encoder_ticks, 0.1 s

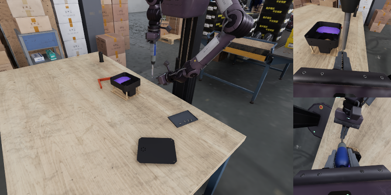R joints 96 1 -109 108 -70 0 76, 315 56 1070, -1 0 -100, 86 50 -1, 30. L joints 43 51 -117 92 16 24 -142, 313 66 895, 16 -89 -42, -98 -18 0, 2. Torso joints 926. Base. Camera 962 785 1394, -53 -64 -55, -78 63 1
3140,2055,809,3279,1251,2047,2917,30,2540,2631,718,3090,2230,2326,431,2,926,0,0,2048

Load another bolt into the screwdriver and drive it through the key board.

3141,2055,810,3280,1251,2048,2918,0,2550,2645,716,3111,2223,2320,428,0,926,0,0,2048
